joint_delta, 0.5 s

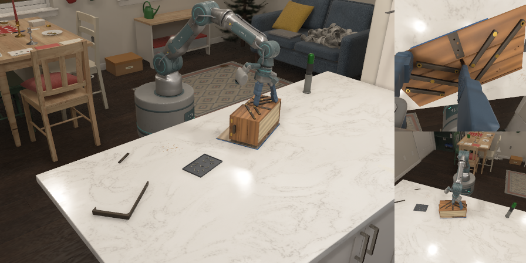R joints 20 37 76 -9 72 -152, 600 -252 908, -12 -12 -98, -69 -70 17, 85. Torso joints 34. Base. Camera 975 -1948 1674, -33 82 -47, 93 36 -1

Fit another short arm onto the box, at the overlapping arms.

R497501496501504499493
